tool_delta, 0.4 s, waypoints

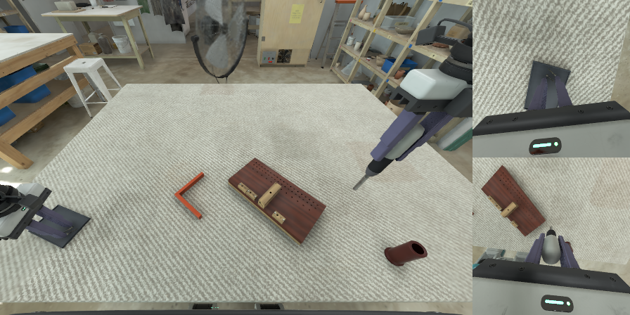R 331 265 250, 0 100 0, 100 0 0, 34. L -541 538 183, 0 100 1, 9 1 -100, 21. Base. Head 0 48. Camera 553, 0 74 67, 100 0 0

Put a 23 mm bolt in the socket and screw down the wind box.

R500500499500500500466 L500500501500500500479
